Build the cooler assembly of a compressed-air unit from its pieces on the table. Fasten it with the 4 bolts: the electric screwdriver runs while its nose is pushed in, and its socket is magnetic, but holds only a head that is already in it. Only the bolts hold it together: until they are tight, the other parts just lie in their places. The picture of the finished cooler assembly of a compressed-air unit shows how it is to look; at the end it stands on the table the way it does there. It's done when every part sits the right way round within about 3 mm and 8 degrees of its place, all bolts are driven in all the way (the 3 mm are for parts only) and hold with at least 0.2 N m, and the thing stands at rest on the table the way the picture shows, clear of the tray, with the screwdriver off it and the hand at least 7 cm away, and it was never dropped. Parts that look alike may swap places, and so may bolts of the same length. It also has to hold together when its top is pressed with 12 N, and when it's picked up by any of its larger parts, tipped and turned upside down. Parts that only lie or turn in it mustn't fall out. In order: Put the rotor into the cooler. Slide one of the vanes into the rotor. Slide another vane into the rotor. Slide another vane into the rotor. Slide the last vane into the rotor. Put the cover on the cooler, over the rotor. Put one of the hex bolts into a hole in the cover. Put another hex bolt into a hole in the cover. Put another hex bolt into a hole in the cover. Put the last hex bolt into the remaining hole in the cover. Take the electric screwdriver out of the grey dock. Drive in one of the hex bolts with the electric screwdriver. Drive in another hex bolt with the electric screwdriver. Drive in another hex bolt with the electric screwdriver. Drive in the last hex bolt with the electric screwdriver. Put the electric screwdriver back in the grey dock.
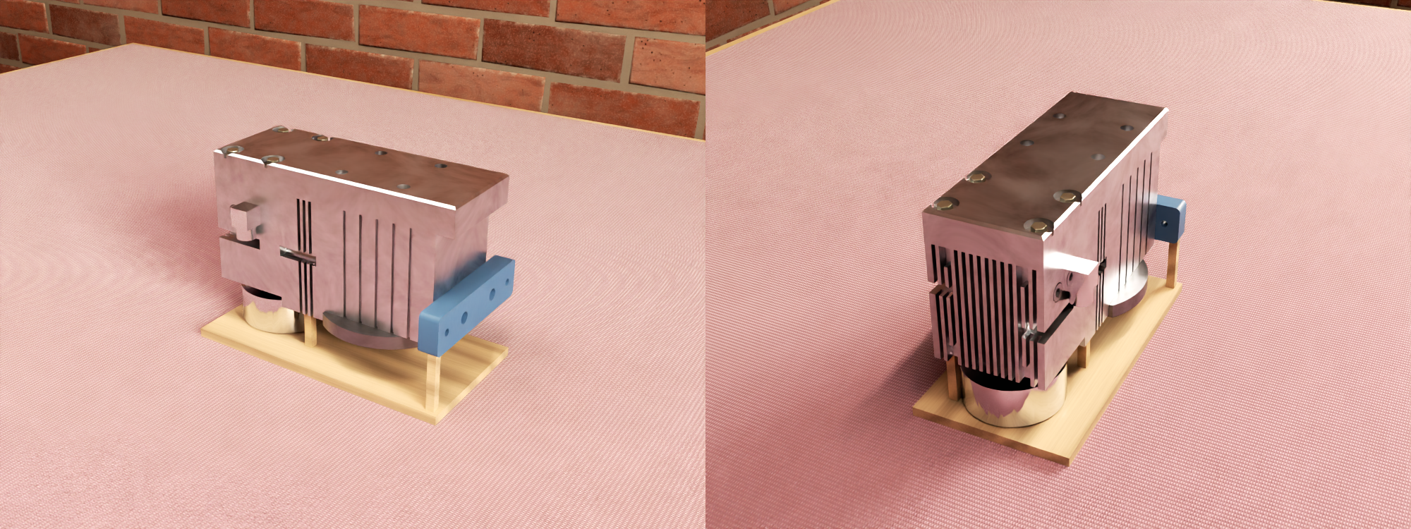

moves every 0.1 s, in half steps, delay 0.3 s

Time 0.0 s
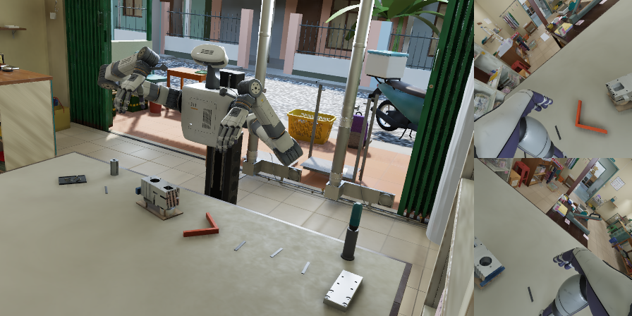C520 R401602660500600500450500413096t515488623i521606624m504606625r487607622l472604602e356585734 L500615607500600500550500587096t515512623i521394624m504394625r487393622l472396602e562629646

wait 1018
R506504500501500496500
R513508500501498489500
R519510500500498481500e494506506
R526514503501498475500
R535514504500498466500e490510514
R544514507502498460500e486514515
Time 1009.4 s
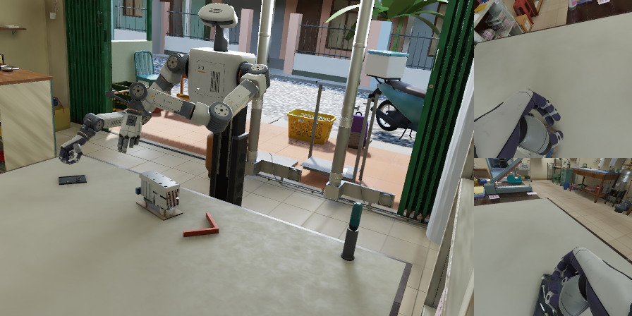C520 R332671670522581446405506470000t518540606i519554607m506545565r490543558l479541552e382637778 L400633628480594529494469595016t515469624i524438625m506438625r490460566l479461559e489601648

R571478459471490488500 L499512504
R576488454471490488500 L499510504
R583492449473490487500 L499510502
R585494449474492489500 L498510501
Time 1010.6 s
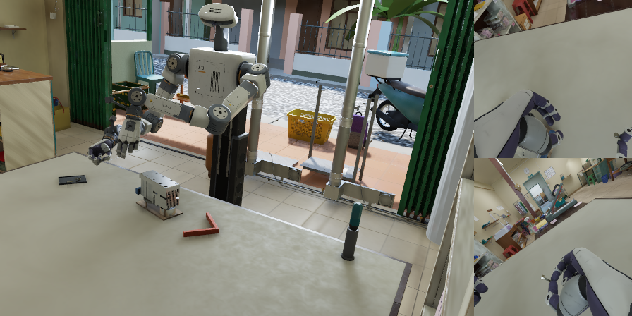C520 R376656643550532420414505449000t518540606i519554607m506545565r490542559l478540553e399646773 L398639629480594529494469595016t515469624i524438625m506438625r490460566l479461559e488603650

R549492470483494493500
R532494482488496495500
R516498491493498498500
R507500496498498499500
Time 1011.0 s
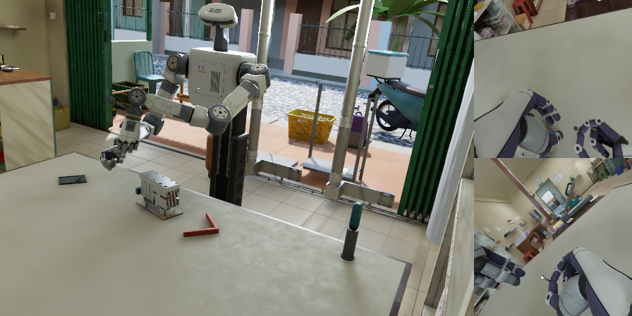C520 R392653633556515419418501443000t518540606i519554607m506545565r490542559l478540553e400647767 L398639629480594529494469595016t515469624i524438625m506438625r490460566l479461559e488603650

hold
hold
hold
hold
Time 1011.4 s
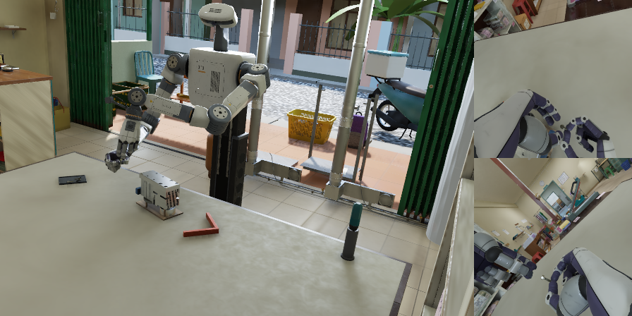C520 R397652631558509419419500442000t518540606i519554607m506545565r490542559l478540553e395644765 L398639629480594529494469595016t515469624i524438625m506438625r490460566l479461559e488603650

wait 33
L500504500
L498510501
L496518501503500497500
L493524504505500496500
L491526505
L494526506501500498500
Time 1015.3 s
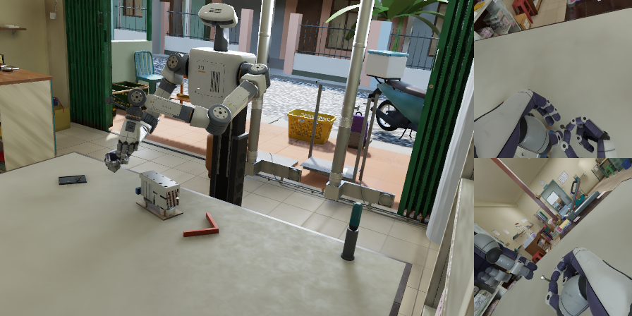C520 R397652631558509419419500441000t518540606i519554607m506545565r490542559l478540553e395644765 L398640629480594529494469595016t515469624i524438625m506438625r490460566l479461559e488603650

L497520505
L497514505
hold
hold
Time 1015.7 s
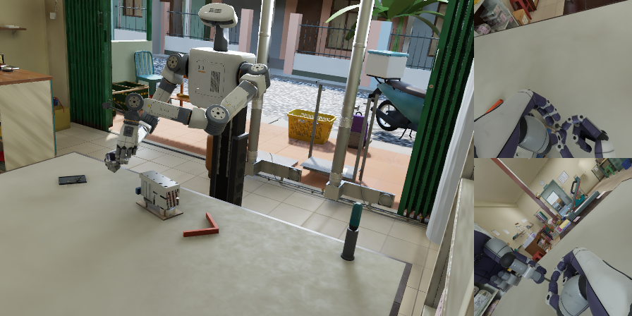C520 R397653631558509419419500441000t518540606i519554607m506545565r490542559l478540553e395644765 L397645631482593532493467594016t515469624i524438625m506438625r490460566l479461559e486605652

L500500500t500495500i500504500m500504500
Li500505500
Lt500495500i500505500m500505500
Lt500499500i500501500m500501500
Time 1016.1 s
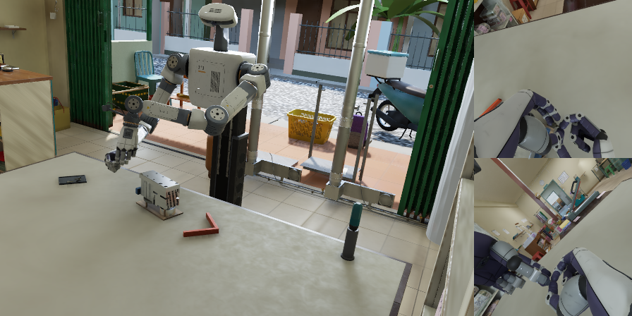C520 R397653631558509419419500441000t518540606i519554607m506545565r490542559l478540553e395644765 L397647631482593532493467594016t515469624i524438625m506438625r490460566l479461559e486605652

Lt500499500i500501500r500500499
Lm500501500l500500499
Lm500501500
Lt500499500r500500499
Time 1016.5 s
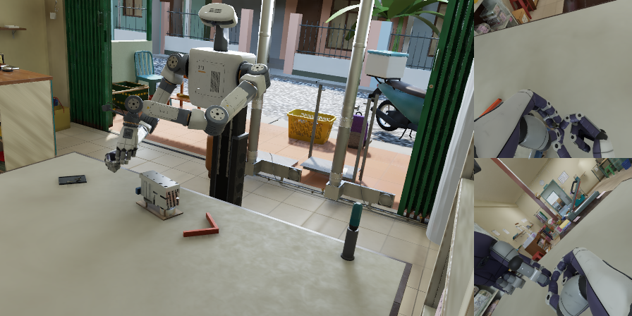C520 R397652631558509419419500441000t518540606i519554607m506545565r490542559l478540553e395644765 L397647631482593532493467594006t515464624i524443625m506442625r490460565l479461559e486605652

Li500501500
Lt500499500
Lm500501500
Lt500499500
Lr500500502l500500501
hold
Rt500502498
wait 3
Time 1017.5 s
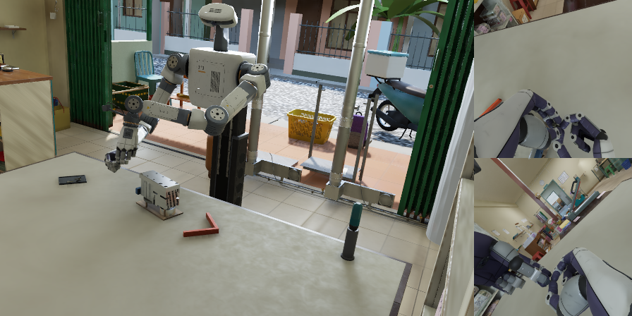C520 R397652631558509419419500441000t518540606i519554607m506545565r490542559l478540553e395644765 L397647631482593532493467594003t515462624i524444625m506444625r490460566l479461559e486605652

Rt500501500i500499500
Rt500501500i500499500
Rt500498500i500502500
Rt500495500i499504500
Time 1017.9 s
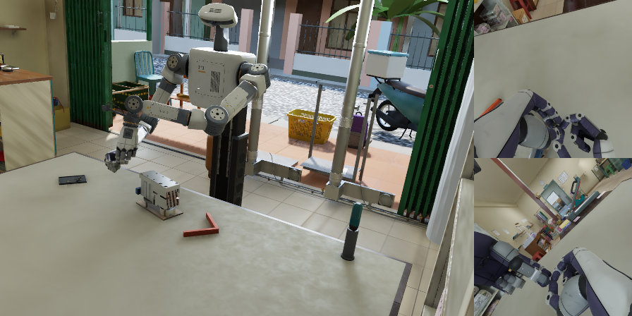C520 R397652631558509419419500441000t518540605i519554607m506545565r490542559l478540553e395644765 L397647631482593532493467594003t515462624i524444625m506444625r490460566l479461559e486605652

Rt500493500i499507500m500500502r500500501l500500501
Rt500494501m500499505r500500503l501498502
Rt500496501i499504500m500500504r500500504l501498503
Rm500500502l501498503
